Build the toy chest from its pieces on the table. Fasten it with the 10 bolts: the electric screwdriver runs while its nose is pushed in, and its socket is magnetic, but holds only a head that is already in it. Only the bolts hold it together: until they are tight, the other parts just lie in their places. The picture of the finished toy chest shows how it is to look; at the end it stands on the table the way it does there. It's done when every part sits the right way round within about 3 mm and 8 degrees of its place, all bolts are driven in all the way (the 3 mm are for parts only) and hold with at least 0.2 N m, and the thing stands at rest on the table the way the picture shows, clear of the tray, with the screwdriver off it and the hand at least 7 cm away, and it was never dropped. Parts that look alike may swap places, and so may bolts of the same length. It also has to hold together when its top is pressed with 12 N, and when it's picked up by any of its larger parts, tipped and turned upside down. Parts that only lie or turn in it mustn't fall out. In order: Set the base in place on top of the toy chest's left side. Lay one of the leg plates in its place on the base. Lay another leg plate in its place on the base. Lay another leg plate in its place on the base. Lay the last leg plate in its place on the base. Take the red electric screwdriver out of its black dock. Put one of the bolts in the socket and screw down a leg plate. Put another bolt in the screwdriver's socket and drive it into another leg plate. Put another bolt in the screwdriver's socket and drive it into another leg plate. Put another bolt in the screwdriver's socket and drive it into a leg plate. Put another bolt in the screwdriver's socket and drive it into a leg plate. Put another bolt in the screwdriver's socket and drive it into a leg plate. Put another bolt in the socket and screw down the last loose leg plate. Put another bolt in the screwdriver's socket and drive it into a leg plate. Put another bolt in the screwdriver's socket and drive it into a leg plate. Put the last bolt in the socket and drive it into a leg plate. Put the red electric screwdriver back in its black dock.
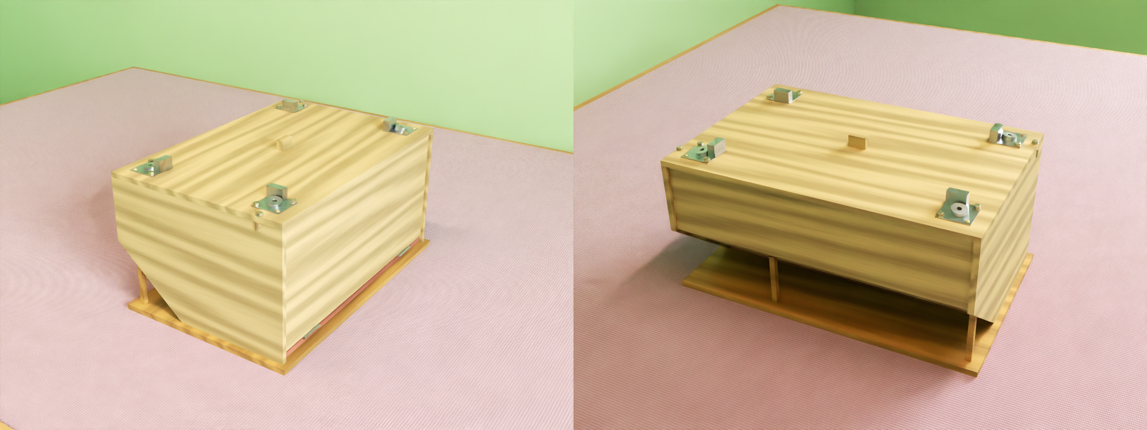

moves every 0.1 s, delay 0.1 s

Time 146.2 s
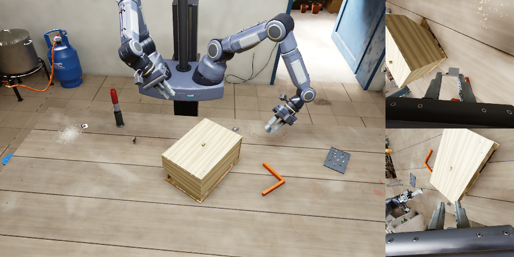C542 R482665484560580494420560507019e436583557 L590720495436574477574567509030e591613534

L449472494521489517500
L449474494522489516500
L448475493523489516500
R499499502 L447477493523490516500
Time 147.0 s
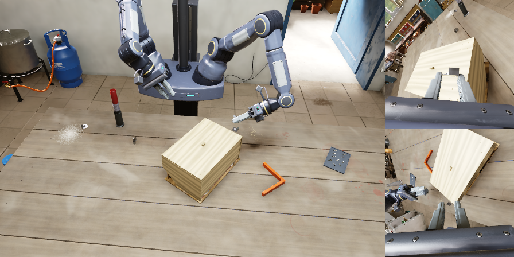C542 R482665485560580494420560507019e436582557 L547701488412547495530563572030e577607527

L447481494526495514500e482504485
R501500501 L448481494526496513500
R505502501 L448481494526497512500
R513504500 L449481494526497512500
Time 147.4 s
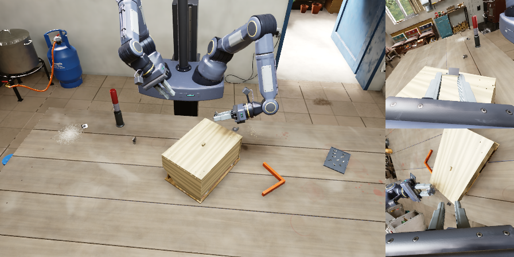C542 R482666484560580494420560507019e436582557 L525693485404529504514535592030e570608521

R522507500e515502492 L451482494525498511500
R528509498 L459485495521499509500
R530511498 L472489497514500507500
R527510499 L484493498508500504500
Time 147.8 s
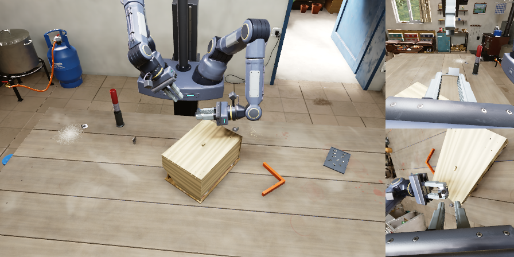C542 R492669484560580494420560507019e441583554 L506687482401512509509505599030e563610516

R519506500 L494496499
R510502501 L498498501501499500500
R503500500
R500500501 L499500501500500500500
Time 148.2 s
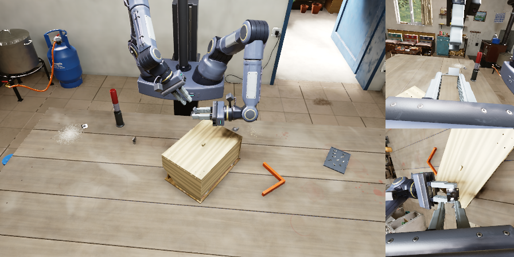C542 R499672483560580494420560507019e446585552 L503685482401509508508500600030e562611515

hold
hold
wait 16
R500500501
R503503501
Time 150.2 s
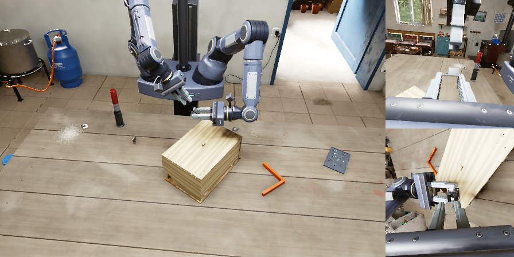C542 R499672483560580494420560507019e446585552 L503686482401509509509500600030e562611515

R506508501499500499500
R510512501 L500499501
R512515501499500498500
R511513501
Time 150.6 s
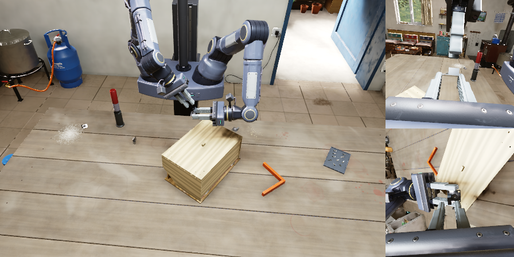C542 R502676483561579494421561506019e447586550 L503686482401509509509500600030e562611515

R507509500
R505506500
R504505501
R502503501
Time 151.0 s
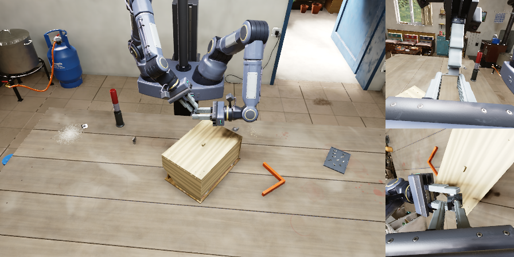C542 R506680483561579493422562506019e449588547 L503685482401509509509500600030e562611515

hold
hold
R499499502500500500482
hold
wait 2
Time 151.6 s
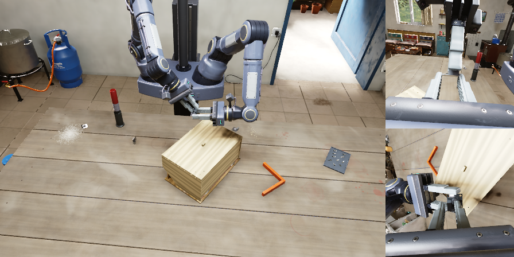C542 R506681483561579493422562506019e449588547 L503685482401509509509500600030e562611515

hold
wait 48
L500499501500500500514
L500499501500500500512
hold
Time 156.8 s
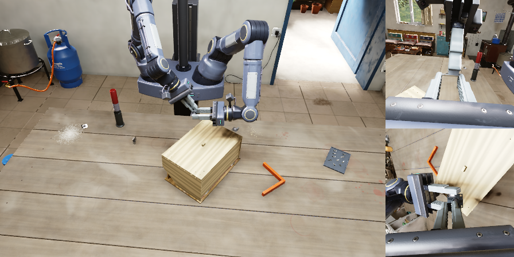C542 R506681483561579493422562506007e449588547 L503686482401510509509500600030e562611515

hold
R500499501
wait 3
L501499501
L506500501
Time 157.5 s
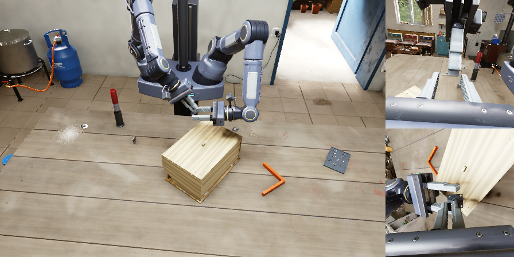C542 R506681483561579493422562506007e450588547 L504685482401510509509500600042e562611515

L514500500
L521501499
R499497501 L522501499
R499491501 L518501499
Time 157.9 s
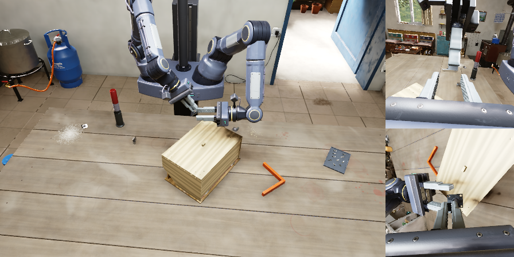C542 R506681483561579493422562506007e450588547 L509686481401510509509500600042e565612515

R496490497501502502500 L512498500
R491496490504505507500 L505492501
R485509482507509512500e525510492 L505492506502500496500
R479523474510514516500 L511498515506499489500
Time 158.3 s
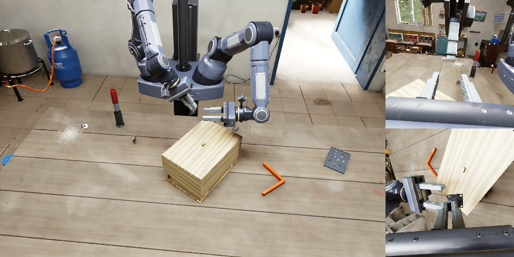C542 R505678481558581493419558510007e451588548 L515685481401509509509500600042e567612516

R476534469510517519500 L519507525510497483500
R474537467509518521500 L526516533513496477500e492473523
R474536467508518521500 L530523537514495474500
R474536468506518521500 L531526538514493473500
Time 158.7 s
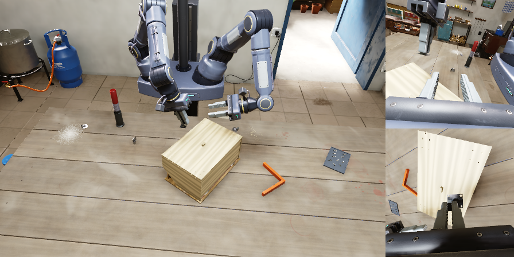C542 R495691468533594496413532536007e466598539 L522688490405530508503485599042e565603524

R475534471505517520500 L532528538514491473497
R480529476503514516500 L531531537513490472507
R486523483501510511500 L531533536512489472490
R492517492500505506500 L530535534511487472495
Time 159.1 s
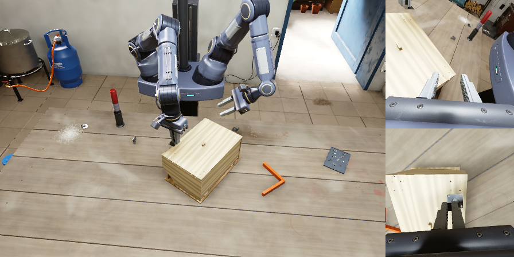C542 R486704456506600499419505558007e477616528 L536700505422562506482468593040e562594534

R497511499499502502500 L530537532510486472491
L529539531509485472500
R499501501 L528540529507484473490
L528540527505483473500
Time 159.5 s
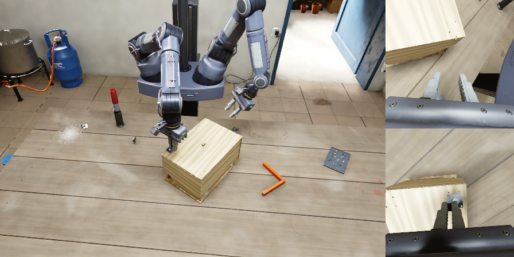C542 R484710453500600499422501562007e479620526 L548715518450587504451468581035e558591537

L526535525503485476494
L519526520501488482500
L514519515500491486500
L512516512500492488500e519510495
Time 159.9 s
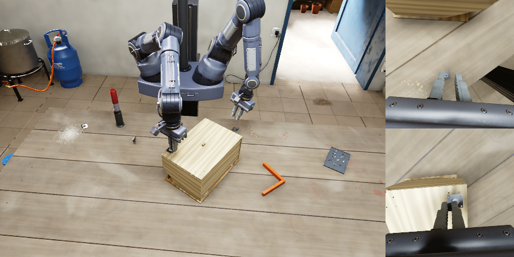C542 R484710453500600499421501562007e479621526 L559730528480598501427484567020e559595531

L511516513500493489500
L508515513501495492500
L507513510501496494503
L505513505499497495500
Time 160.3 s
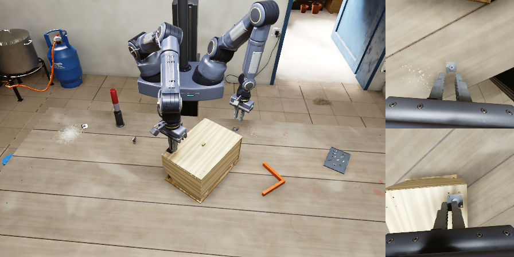C542 R484710453500600499421501562007e479620526 L564737533495600501419495559020e575600534

L503513502499497496500
L501512501499498498500
L499508501499500499496
hold
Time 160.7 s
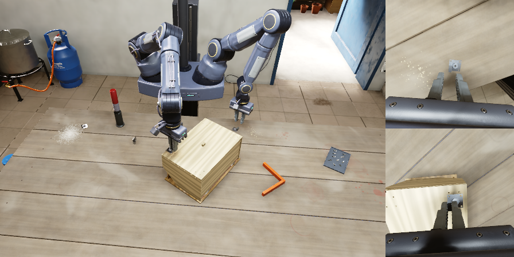C542 R484710453500600499421501562007e479620526 L565742534500600501417500555023e588609535

L499500501500500500500
hold
hold
hold
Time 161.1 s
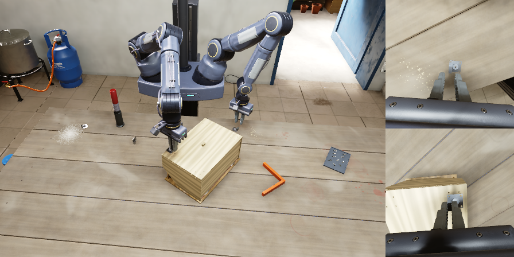C542 R484710453500600499421501562007e479620526 L565743534500600500417500555019e589610535

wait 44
R499501501
R500505501
R500509501
R500510501
R499508501e503507498
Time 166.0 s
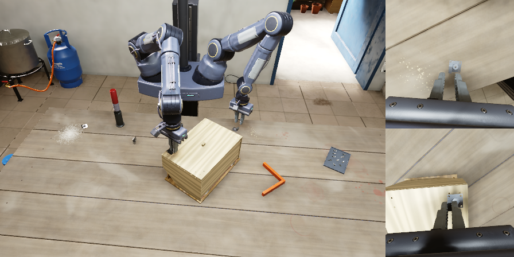C542 R484712453500600499421501562007e479622525 L565743534500600500417500555019e589610535

R499505501
R499503502
R499502501
R500502501
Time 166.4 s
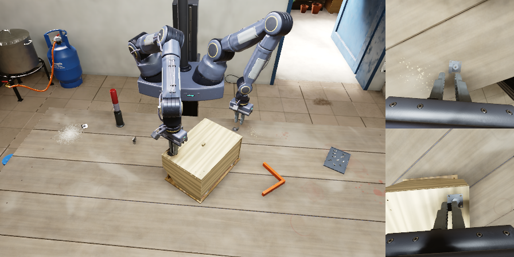C542 R484715453500600499421501562007e480623525 L565743534500600500417500555019e589610535

R499501501
hold
hold
R500500501
hold
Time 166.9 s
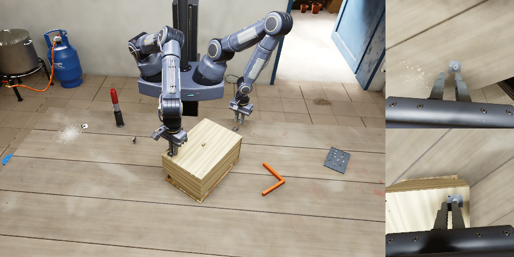C542 R484716453500600499421501562007e480624525 L565743535500600500417500555019e589610535

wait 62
R500499501500500499514
R500499501500500499509
hold
hold
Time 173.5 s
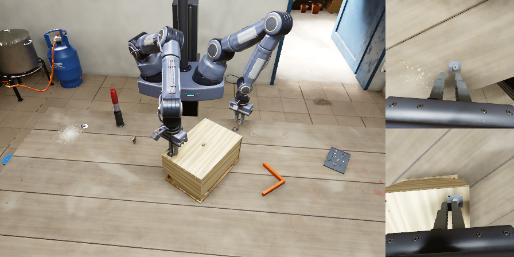C542 R484716453500600499422501562010e480624525 L565743534500600500417500555019e589610535

hold
R498494502 L499504502
R498487502500501500500 L499509502
R496481505500505500500 L500516502499501500500
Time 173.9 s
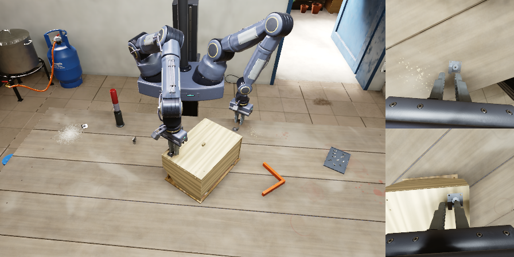C542 R484714453501600499422501562016e480623525 L565744535500600500417500556019e590611535

R492482509500510500504 L500520502
R481493520500516499500 L499518502
R471508530500520499508 L499512501500500500500
R464517536500522499500e500484513 L499508501
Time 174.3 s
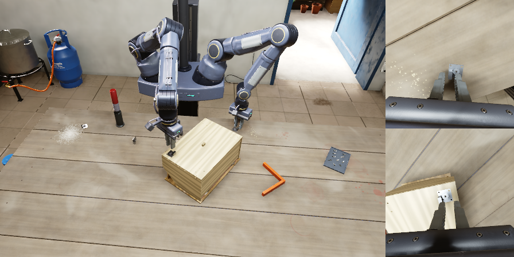C542 R479710459501600499434502575018e479617529 L565752535500600500417500556019e596621533

R463518537500523499503 L499507501500500500482
R464518536500523499500 L499504501
R464518536500523499504
R463518536500523499500
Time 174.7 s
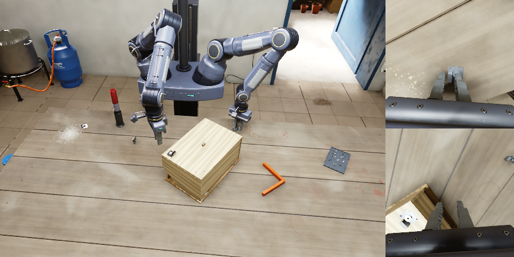C542 R464718473503600498461503592031e478610534 L565754535500600500417500556019e598625532

R463518537501523499503
R465518536501522498500e487495495
R465518536501523498504
R463518537501523499500
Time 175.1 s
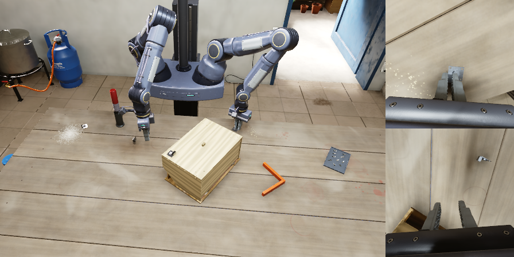C542 R449726488504600497494503600038e473607533 L565754535500600500417500556007e598625532

R464518537501523499503
R465518536501522499500
R466518535501522499500
R472518529501518499500
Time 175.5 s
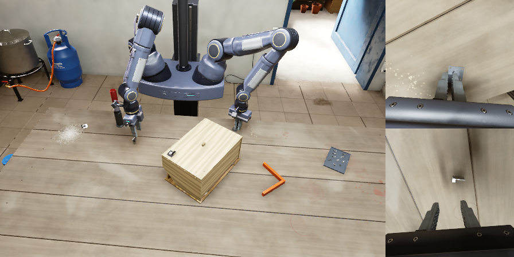C542 R435734503505600497527501596041e461605529 L565754535500600500417500556007e598625532

R482516520500511499500
R490515511500506499500 L500500501
R495513505500503500504e489510490
R498508502
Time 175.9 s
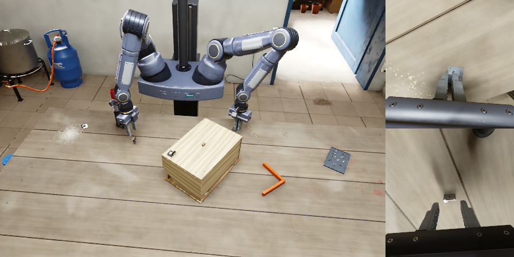C542 R428741510506600497542500591041e447607523 L565754535500600500417500556007e598625532

R500503502
R500500501
hold
R499500501500500500497
R499500501
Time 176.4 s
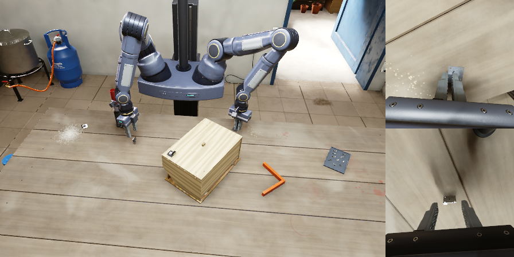C542 R428742511506600497542500591045e446609522 L565754535500600500417500556007e599625532

hold
R500499501500500500507
hold
hold
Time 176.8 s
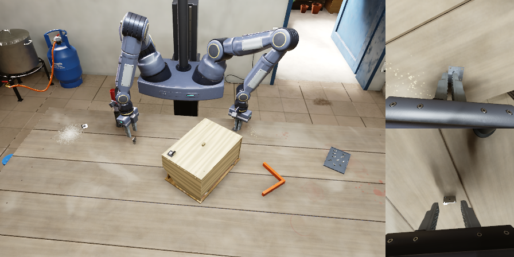C542 R428742511505600497542500591042e447609522 L565754535500600500417500556007e599625532

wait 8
L499498501
L499493501
L499487500500502500500
L499480497500508500500
L498474494500515500500
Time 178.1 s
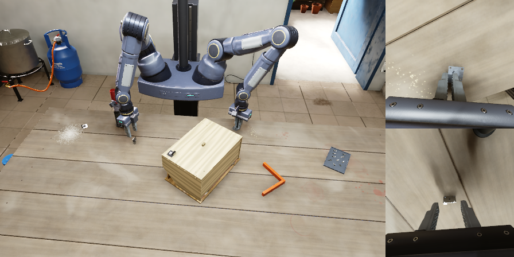C542 R428742511505600497542500591042e447609522 L565752535500600500418500557007e597622532

L496473490500523500500
L495475488500529500500
L495479488500529500500
L495481489500526500500
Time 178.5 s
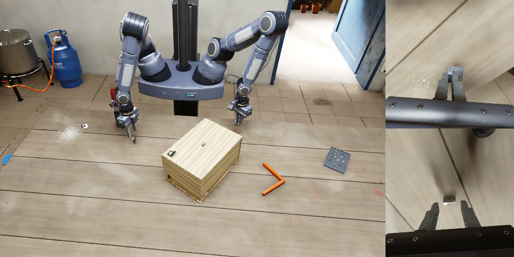C542 R428742511505600497542500591042e447609522 L564741531500600500439500580007e580606530

L496482488500526499500
L496480487500528499500e432482494
L495478487500529500500
L495477487500531500500
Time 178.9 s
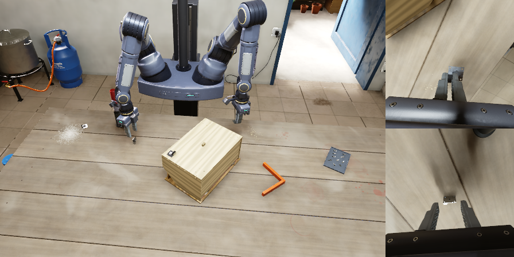C542 R428742511505600497542500591042e447609522 L562733525500600500475500597007e556597527

L495477487500532499500
L495477486500533499500
L495476486500533500500e475488517
L495476486500533500500
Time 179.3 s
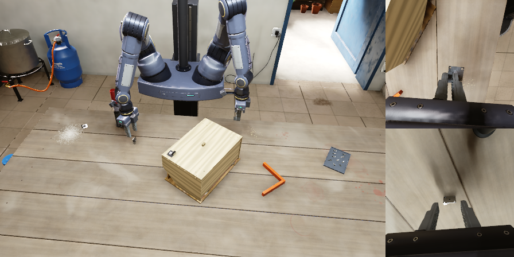C542 R428742511505600497542500591042e447609522 L560724519500600500520500598007e540590533

L494477486501532500500
L494478485500532500500
L494480484500532500500
L494482483500532500500
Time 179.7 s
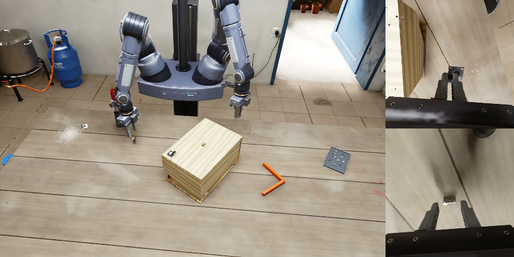C542 R427742511506600497542500591042e447609522 L558714513500600501563499577007e534586541

L494484482500533500500
L493487480500532500500
L492491479500532500500
L491493477500533500500
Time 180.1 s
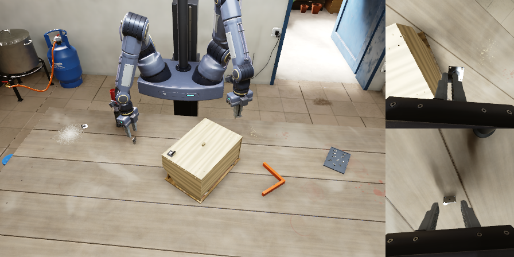C542 R428742511506600497542500591042e447609522 L555707505501600501592499540007e536584545

L491495476500532500500
L491498475500532500500
L491500475500533501500
L492500474500533501500
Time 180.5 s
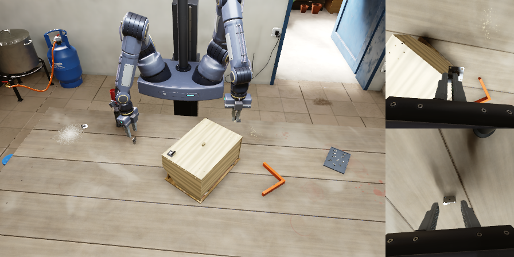C542 R428742511506600497542500591042e447609522 L551706494501600501600499494007e538585541

L492500475500532501500e502509484
L492502477499529500500
L493504481499524500500
L496507489499514500500
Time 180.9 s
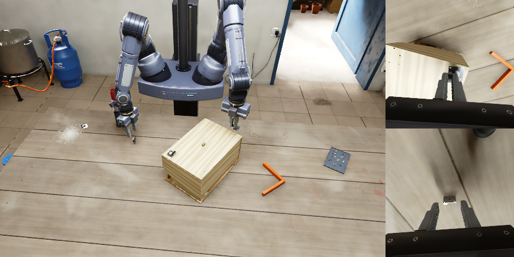C542 R428742511506600497542500591042e447609522 L548706484501600501586500450007e539589535

L499509497500505500500
L500506501500501500500
hold
hold
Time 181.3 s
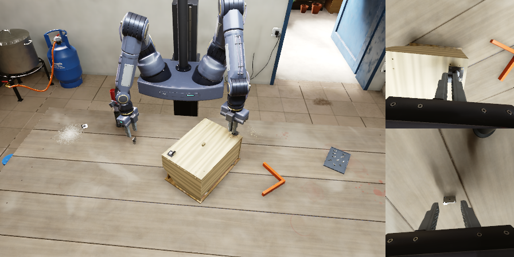C542 R428742511506600497542500591042e447609522 L547710481501600501579500439007e540591531

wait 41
L499500501
L499503501
L500508500499501500500
L500511500
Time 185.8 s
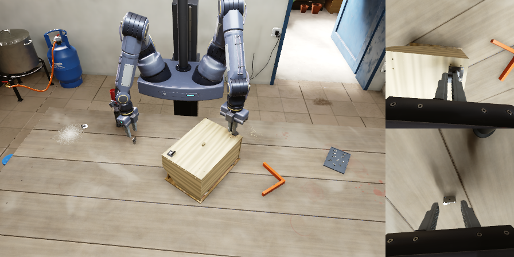C542 R428742511506600497542500591042e447609522 L547710481501600501579500439007e540592531

L499510501
L499507501499500501500
L500504500
L500502500
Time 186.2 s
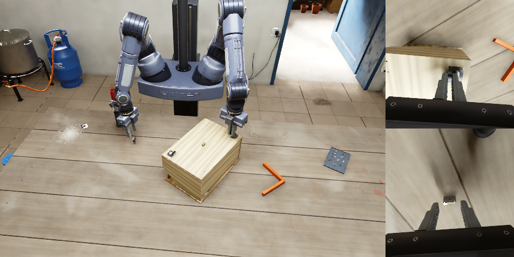C542 R428742511506600497542500591042e447609522 L547714480500600500579500438007e540593528

L500502500
L500502501
L500501501
hold
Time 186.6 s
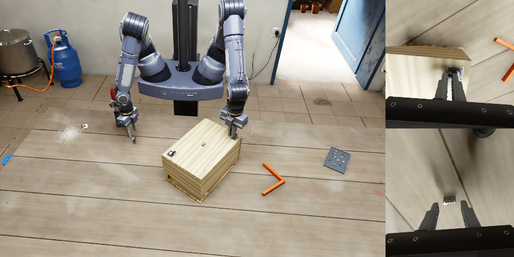C542 R428742511506600497542500591042e447609522 L547716480500600499579500438007e540594527

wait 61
L500499501500500500514
L500499501500500500509
hold
hold
